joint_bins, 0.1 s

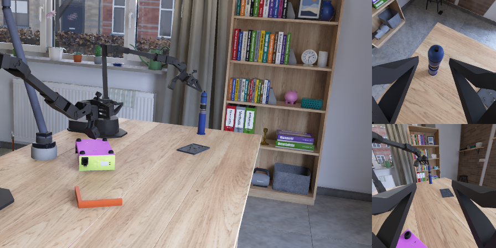R joints 66 11 116 1 -42 0, 284 40 1004, 40 91 8, 91 -40 -1, 58. L joints -29 -4 103 2 36 -2, 480 700 999, 63 33 -70, 47 -88 1, 50. Camera 897 -1465 1298, -21 95 -22, 97 23 7

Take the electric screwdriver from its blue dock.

128 128 128 128 128 128 224 128 130 128 127 126 128 193
